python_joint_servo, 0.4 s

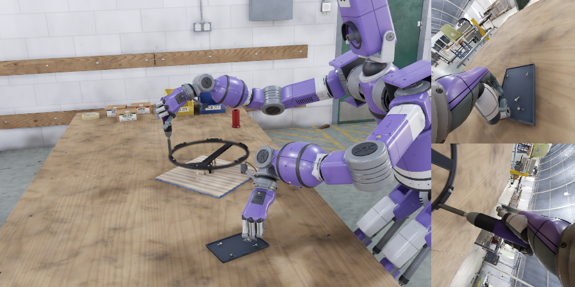R joints 95 32 -33 63 62 -44 -91, 801 -277 257, 86 -31 -40, 31 95 -5, 0, tips 66 96 79, 21 40 86, 5 32 75, -11 25 58. L joints 99 44 -88 101 39 -97 115, 547 242 22, 0 1 -100, -56 -83 0, 4, tips 18 -33 106, 18 -60 108, 6 -44 74, -10 -41 66. Torso joints 361. Base. Camera 765 1236 646, -12 -94 -32, -99 14 -4
right.servo_j([1.657, 0.562, -0.578, 1.092, 1.074, -0.767, -1.581])
right.gripper.move(0.000)
right.move_thumb(0.066, 0.096, 0.079)
right.move_index(0.021, 0.040, 0.086)
right.move_middle(0.005, 0.032, 0.075)
right.move_ring(-0.011, 0.025, 0.058)
left.servo_j([1.735, 0.767, -1.530, 1.764, 0.673, -1.692, 2.011])
left.gripper.move(0.004)
left.move_thumb(0.018, -0.033, 0.106)
left.move_index(0.018, -0.060, 0.108)
left.move_middle(0.006, -0.044, 0.074)
left.move_ring(-0.010, -0.041, 0.066)
torso.move(0.361)
base.move(0.000, 0.000, 0.000)

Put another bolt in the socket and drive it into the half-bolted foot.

right.servo_j([1.708, 0.525, -0.596, 0.993, 1.084, -0.796, -1.615])
right.move_thumb(0.064, 0.096, 0.080)
right.move_index(0.021, 0.039, 0.079)
right.move_middle(0.006, 0.034, 0.066)
right.move_ring(-0.011, 0.030, 0.053)
left.servo_j([1.735, 0.766, -1.530, 1.762, 0.673, -1.692, 2.010])
left.move_thumb(0.018, -0.032, 0.106)
left.move_index(0.018, -0.061, 0.108)
left.move_middle(0.007, -0.043, 0.074)
